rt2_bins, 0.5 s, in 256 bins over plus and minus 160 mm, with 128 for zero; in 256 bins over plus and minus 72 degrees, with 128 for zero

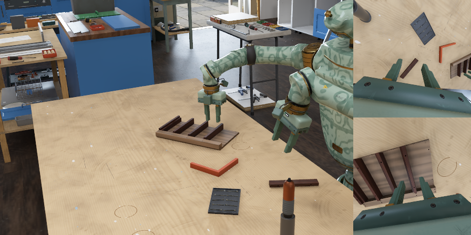R 511 -367 854, -1 2 -100, -63 78 3, 38. L 524 202 988, 15 -27 -95, 13 -95 29, 52. Base. Camera 1199 1295 1598, -28 -88 -38, -94 32 -6

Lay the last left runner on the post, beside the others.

0 147 185 192 142 139 126 153 93 78 69 145 133 101 135 128 128 128
